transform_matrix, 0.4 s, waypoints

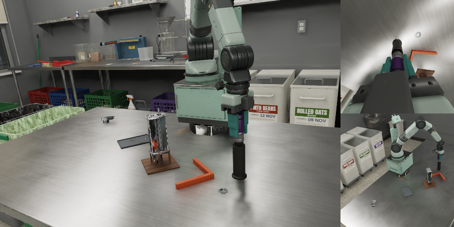R 379 259 158, 0 0 -100, 92 -38 -1, 32. Camera 1164 505 480, -81 -50 -29, -50 86 -9
matrix: 0.383 0.924 -0.004 0.379 0.924 -0.383 0.004 0.259 0.002 -0.006 -1.000 0.158; gripper: 0.032

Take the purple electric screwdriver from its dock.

matrix: 0.383 0.924 0.000 0.380 0.924 -0.383 0.001 0.258 0.001 0.000 -1.000 0.190; gripper: 0.000
